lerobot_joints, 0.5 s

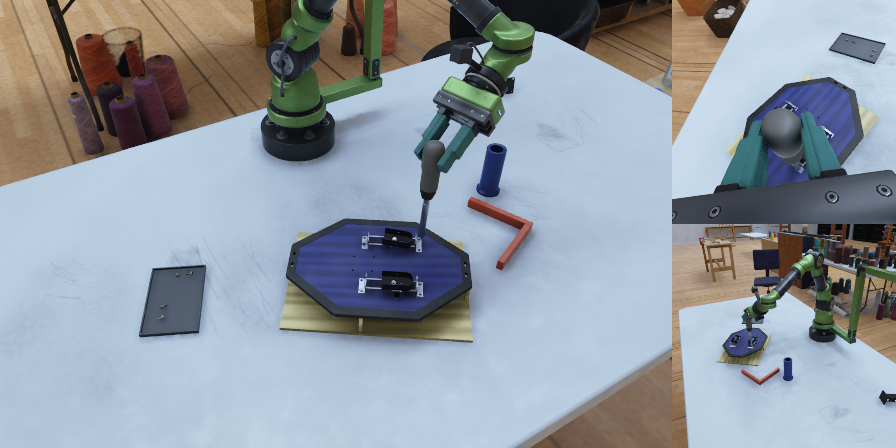R joints -32 27 -10 91 -80 94 -93, 458 17 236, 22 -79 -57, -96 -28 1, 34. Camera 1015 -469 768, -64 36 -68, 49 87 -1
{"j1.pos": -32.1, "j2.pos": 27.0, "j3.pos": -9.7, "j4.pos": 91.1, "j5.pos": -79.7, "j6.pos": 93.6, "j7.pos": -93.5, "grip.pos": 37}

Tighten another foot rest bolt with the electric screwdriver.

{"j1.pos": -32.2, "j2.pos": 27.0, "j3.pos": -9.5, "j4.pos": 92.2, "j5.pos": -79.7, "j6.pos": 93.0, "j7.pos": -92.1, "grip.pos": 26}
